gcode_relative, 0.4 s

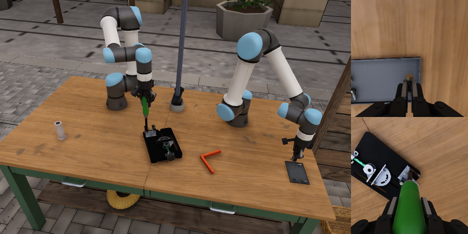R 370 -116 265, 0 0 -100, -42 -91 0, 33. L 405 716 62, 0 0 -100, -100 1 0, 4. Camera 1505 226 1048, -79 -12 -60, -18 98 3

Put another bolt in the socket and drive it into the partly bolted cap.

T1 G91 G1 X-0.7 Y2.0 Z22.4 A0.0 B0.0 C0.0 S23.6
T2 G91 G1 X4.7 Y-26.3 Z4.3 A-3.7 B1.3 C-1.9 S4.1
